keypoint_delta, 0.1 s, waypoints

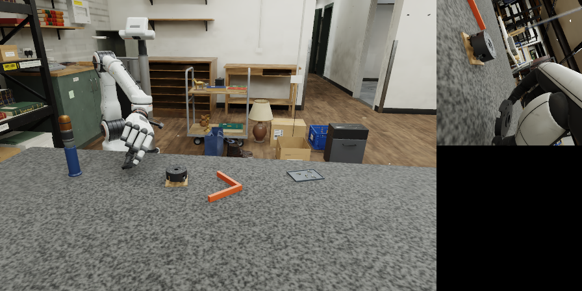R -317 431 940, -32 75 -57, 55 -34 -76, 44, tips 21 23 177, 22 112 178, 9 64 89, -15 61 79, -31 59 72. Base. Camera 487, 0 36 93, 100 -1 0

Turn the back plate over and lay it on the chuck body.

R487481491545517507506519523t501523496i501479497m500500500r500500500l500500500 B500500500
